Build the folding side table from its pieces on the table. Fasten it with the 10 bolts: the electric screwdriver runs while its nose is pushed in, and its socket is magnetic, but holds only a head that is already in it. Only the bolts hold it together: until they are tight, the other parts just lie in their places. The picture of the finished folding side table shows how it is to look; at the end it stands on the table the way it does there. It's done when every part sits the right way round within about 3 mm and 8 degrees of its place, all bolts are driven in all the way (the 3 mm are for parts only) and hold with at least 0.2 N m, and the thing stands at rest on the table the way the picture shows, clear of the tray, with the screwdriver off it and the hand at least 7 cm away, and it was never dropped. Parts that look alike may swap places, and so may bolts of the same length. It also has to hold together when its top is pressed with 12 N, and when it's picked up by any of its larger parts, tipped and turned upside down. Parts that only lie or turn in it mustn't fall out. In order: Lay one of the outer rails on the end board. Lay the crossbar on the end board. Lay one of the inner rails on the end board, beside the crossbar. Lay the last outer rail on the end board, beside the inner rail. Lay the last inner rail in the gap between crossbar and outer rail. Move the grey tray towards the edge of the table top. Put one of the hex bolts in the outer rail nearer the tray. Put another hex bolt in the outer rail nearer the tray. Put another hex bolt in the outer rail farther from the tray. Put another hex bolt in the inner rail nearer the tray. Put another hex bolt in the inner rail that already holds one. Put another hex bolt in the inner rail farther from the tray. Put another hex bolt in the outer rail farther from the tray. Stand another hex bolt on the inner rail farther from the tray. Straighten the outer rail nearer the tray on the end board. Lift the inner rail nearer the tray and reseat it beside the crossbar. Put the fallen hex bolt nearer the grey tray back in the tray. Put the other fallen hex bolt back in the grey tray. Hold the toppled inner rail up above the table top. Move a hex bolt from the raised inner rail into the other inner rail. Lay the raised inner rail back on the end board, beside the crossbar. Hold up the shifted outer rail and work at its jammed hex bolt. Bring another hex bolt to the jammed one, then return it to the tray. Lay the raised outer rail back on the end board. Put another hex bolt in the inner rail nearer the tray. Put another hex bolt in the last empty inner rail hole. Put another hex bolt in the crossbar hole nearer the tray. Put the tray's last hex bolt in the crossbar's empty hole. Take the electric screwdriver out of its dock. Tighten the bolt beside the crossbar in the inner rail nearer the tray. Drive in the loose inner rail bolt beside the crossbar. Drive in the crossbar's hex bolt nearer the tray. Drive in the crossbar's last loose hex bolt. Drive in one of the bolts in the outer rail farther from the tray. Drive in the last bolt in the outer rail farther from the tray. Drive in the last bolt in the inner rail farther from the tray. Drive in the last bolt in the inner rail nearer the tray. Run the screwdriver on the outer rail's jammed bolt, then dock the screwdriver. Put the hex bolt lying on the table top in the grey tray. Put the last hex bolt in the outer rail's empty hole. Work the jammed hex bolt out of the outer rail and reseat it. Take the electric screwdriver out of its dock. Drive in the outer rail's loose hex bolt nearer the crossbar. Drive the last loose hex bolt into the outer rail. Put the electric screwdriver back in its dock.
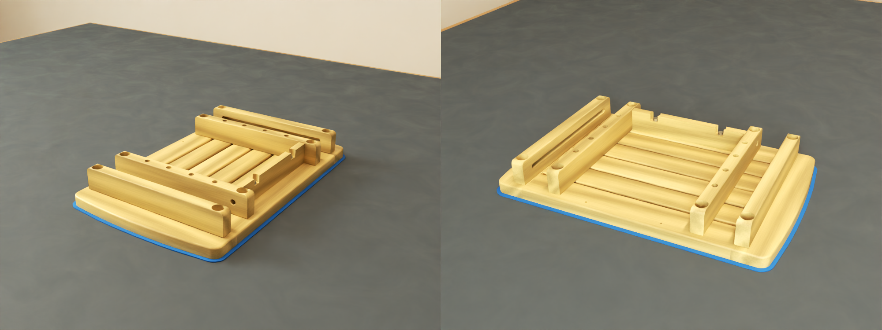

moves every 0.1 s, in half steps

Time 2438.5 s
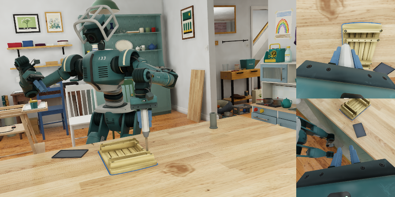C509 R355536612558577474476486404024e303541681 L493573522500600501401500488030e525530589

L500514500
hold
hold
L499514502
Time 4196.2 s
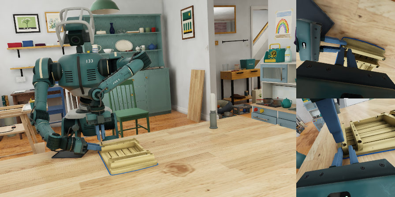C509 R437604555589533533534501406020e348572598 L437593556501600499591500542010e492505594

hold
hold
R500500500500502500480
hold
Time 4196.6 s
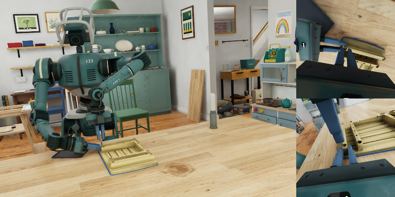C509 R437604555589533532534501406013e348572599 L437593556501600499591500542010e492505594

hold
hold
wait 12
L500502500
L500506500
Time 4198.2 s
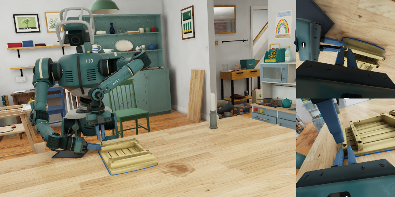C509 R437604555589533532534501406013e348572599 L437593556500600499591500542010e492505594

L500510500
L500512500
L502512501
L502510501
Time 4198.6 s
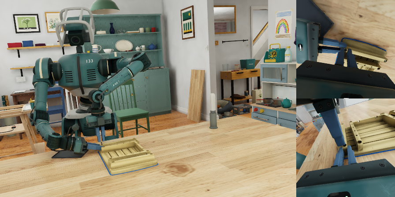C509 R437604555589533532534501406013e348572599 L437596556500600499591500542010e492506594

L500510500
L500512500
L500512500
L500510500
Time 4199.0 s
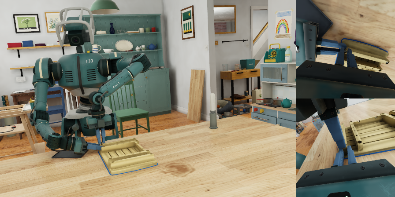C509 R437604555589533532534501406013e348572599 L437598556501600500591500542010e492508593

L500508500
L500506500
L500504500
L500504500
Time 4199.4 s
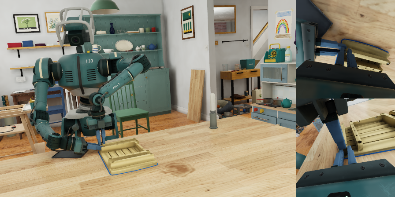C509 R437604555589533532534501406013e348572599 L437599556501600499591500542010e492509593

hold
hold
L500504500500500500490
hold
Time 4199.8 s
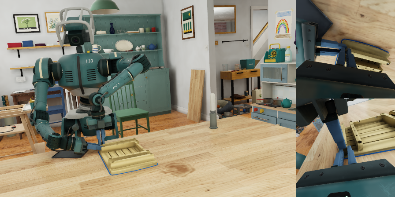C509 R437604555589533532534501406013e348572599 L437599556501600499591500542006e492509593

hold
hold
hold
hold
hold
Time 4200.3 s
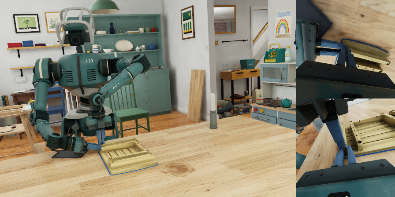C509 R437604555589533532533501406013e348572599 L437599556501600499591500542006e492509593

hold
hold
hold
hold
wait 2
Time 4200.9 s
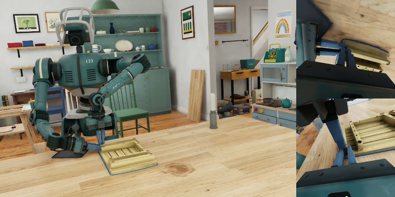C509 R437604555589533532533501406013e348572599 L437599556501600499591500542006e492509593

hold
R500502500
hold
R500504500 L501502498
R499506502
L501500498
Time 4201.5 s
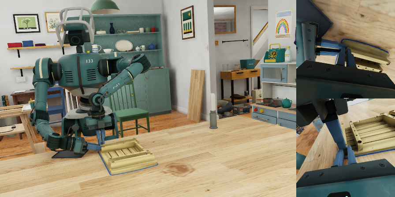C509 R437604555589532532533501406013e348572599 L437599556501600499591500542006e491509593

R499508502
L501498498
R499510502
L500496500
L500494500
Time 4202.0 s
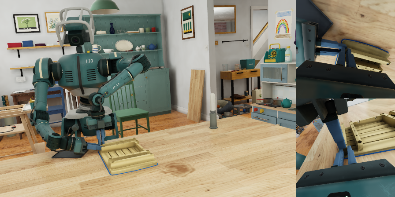C509 R437604555589532532533501406013e348572599 L437599556501600499591500542006e491509593

hold
hold
hold
hold
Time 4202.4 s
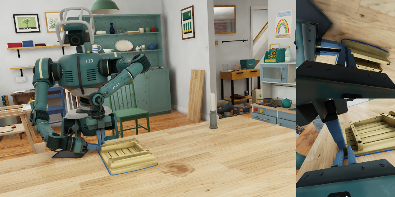C509 R437604555589532532534501406013e348572599 L437599556501600499591500542006e491509593

hold
hold
hold
hold
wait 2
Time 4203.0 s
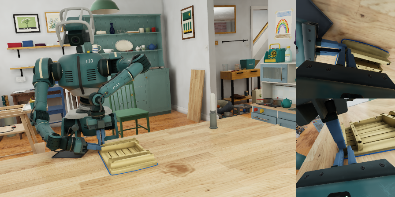C509 R437604555589532532534501406013e348572599 L437599556501600499591500542006e492509593

R499512504
L500492500
R499514504
L500492497
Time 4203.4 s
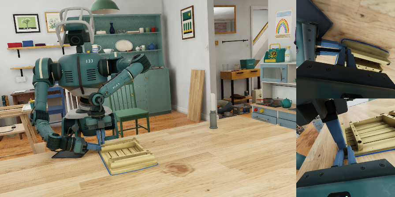C509 R437604555589531532533501406013e348572599 L437599556501600499591500542006e492509593

hold
hold
hold
hold
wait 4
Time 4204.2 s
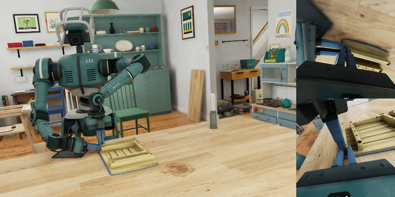C509 R437604555589531532533501406013e348572599 L437599556501600499591499542006e491509593

hold
hold
hold
hold
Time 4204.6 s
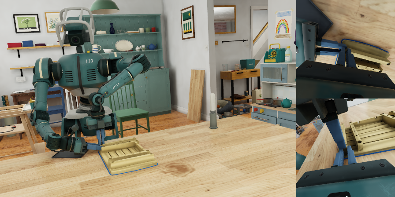C509 R437604555589531532533501406013e348572599 L437599556501600499591499542006e491509593

hold
hold
hold
hold
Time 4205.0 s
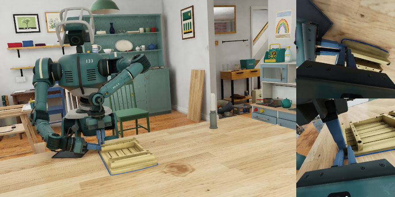C509 R437604555589531532533501406013e348572599 L437599556501600499591499542006e491509593

hold
hold
hold
hold
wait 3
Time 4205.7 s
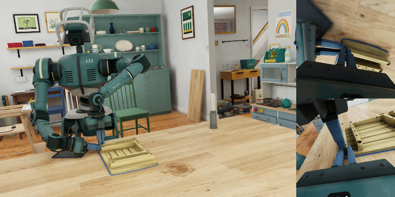C509 R437604555589531532533501406013e348572599 L437599556501600499591500542006e491509593

hold
hold
hold
hold
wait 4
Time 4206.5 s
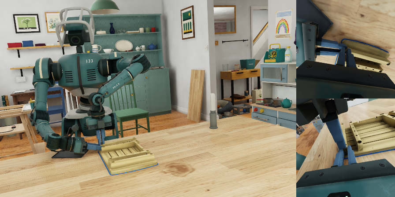C509 R437604555589531532533501406013e348572599 L437599556501600499591499542006e491509593

hold
hold
hold
hold
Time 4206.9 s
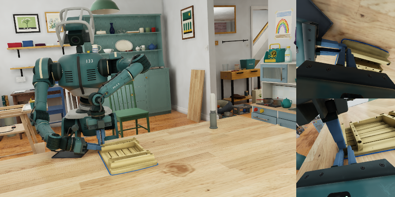C509 R437604555589531532533501406013e348572599 L437599556501600499591499542006e491509593

hold
hold
hold
hold
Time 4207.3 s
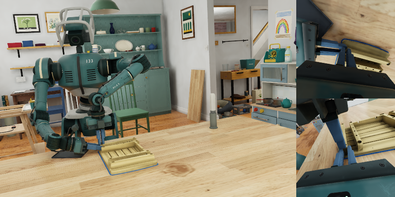C509 R437604555589531532533501406013e348572599 L437599556501600499591500542006e491509593

hold
hold
hold
hold
hold
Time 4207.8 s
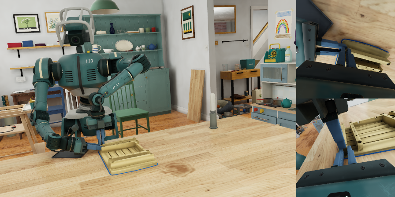C509 R437604555589531532533501406013e348572599 L437599556501600499591500542006e491509593

hold
hold
hold
hold
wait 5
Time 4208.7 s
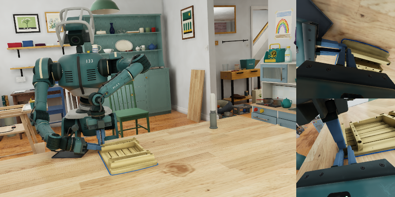C509 R437604555589531532533501406013e348572599 L437599556501600499591500542006e491509593

hold
hold
hold
R499514504498498506500 L500492500
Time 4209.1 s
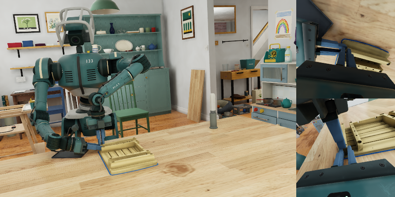C509 R437604555589531532533501406013e348572599 L437599556501600499591500542006e491509593

hold
hold
hold
hold
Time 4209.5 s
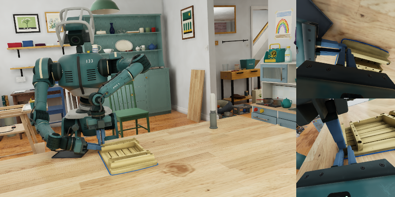C509 R437604555589532532534501406013e348572599 L437599556501600499591500542006e492509593

hold
hold
hold
hold
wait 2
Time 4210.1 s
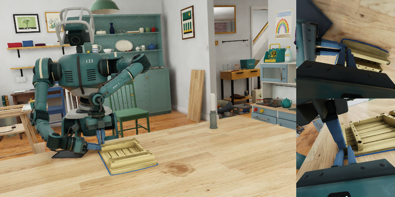C509 R437604555589532532534501406013e348572599 L437599556501600499591500542006e492509593

hold
hold
hold
hold
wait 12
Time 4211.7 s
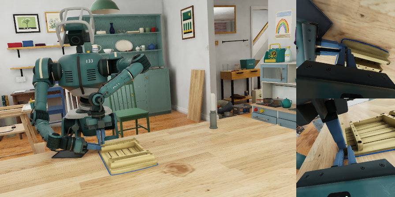C509 R437604555589532532534501406013e348572599 L437599556501600499591500542006e492509593

hold
hold
hold
hold
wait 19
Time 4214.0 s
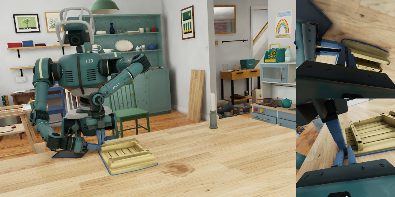C509 R437604555589532532534501406013e348572599 L437599556501600499591500542006e492509593

hold
hold
hold
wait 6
R499516502
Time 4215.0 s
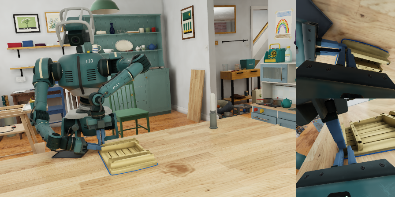C509 R437604555589532532534501406013e348572599 L437599556501600499591500542006e492509593

hold
R498518503
hold
hold
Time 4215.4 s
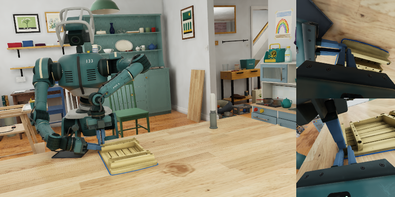C509 R437604555589532533534501406013e348572599 L437599556501600499591500542006e492509593

hold
hold
hold
hold
hold
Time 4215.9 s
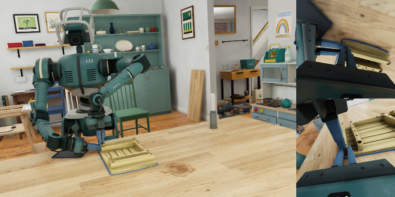C509 R437604555589532533534501406013e348572599 L437599556501600499591500542006e492509593

hold
hold
hold
hold
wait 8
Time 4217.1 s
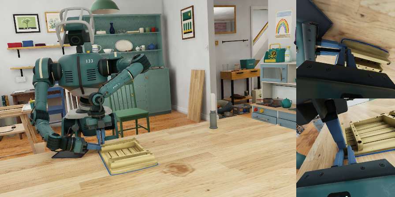C509 R437604555589532533534501406013e348572599 L437599556501600499591500542006e492509593

hold
hold
hold
hold
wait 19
